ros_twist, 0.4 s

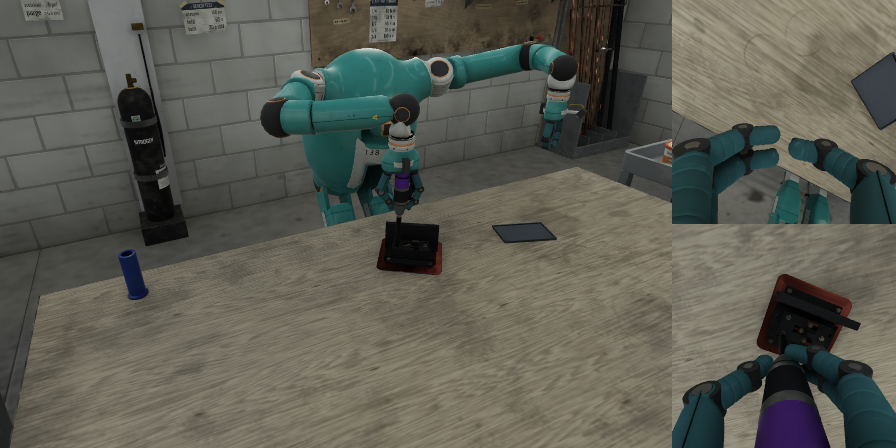R 530 -176 168, -6 2 -100, 21 98 1, 16, tips 0 -19 145, 12 9 144, -12 21 146. L 435 405 184, 0 0 -100, 49 -87 0, 7, tips 0 13 130, 12 -11 131, -12 -12 131. Base. Camera 1411 -722 664, -81 35 -47, 41 91 -3

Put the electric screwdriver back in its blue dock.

right_twist: {linear: {x: -0.005, y: -0.003, z: 0.000}, angular: {x: 0.00, y: 0.00, z: 0.00}}
right_gripper: {position: 0.002}
right_thumb: {thumb_x: 0.000, thumb_y: 0.000, thumb_z: 0.000}
right_index: {index_x: 0.000, index_y: 0.000, index_z: 0.000}
right_middle: {middle_x: 0.000, middle_y: 0.000, middle_z: -0.002}
left_twist: {linear: {x: 0.000, y: 0.000, z: 0.000}, angular: {x: 0.00, y: 0.00, z: 0.00}}
left_gripper: {position: 0.007}
left_thumb: {thumb_x: 0.000, thumb_y: 0.000, thumb_z: 0.000}
left_index: {index_x: 0.000, index_y: 0.000, index_z: 0.000}
left_middle: {middle_x: 0.000, middle_y: 0.000, middle_z: 0.000}
cmd_vel: {linear: {x: 0.000, y: 0.000}, angular: {z: 0.000}}
